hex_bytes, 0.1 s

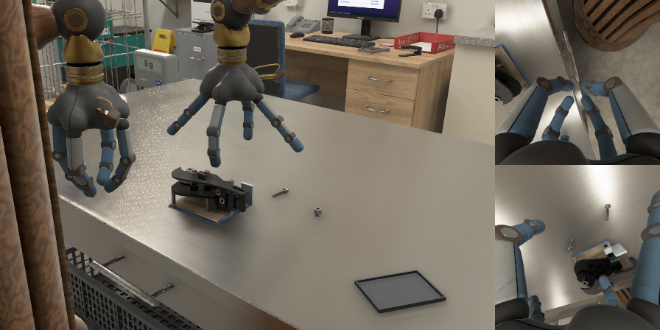R -29 388 1073, 1 100 0, -37 0 -93, 157, tips 0 -91 179, 146 0 158, 0 85 179, -146 0 157. L -264 380 858, 0 100 0, -18 0 -98, 29, tips 0 24 179, 24 0 179, 0 -24 179, -23 1 179. Base. Camera 488, 0 37 93, 100 -1 0

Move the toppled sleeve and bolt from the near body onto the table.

7ED80081F7F280576947F8008228008008008008007CF800800800800800800800800800800DAE800800800800800800800800800800800800800800800
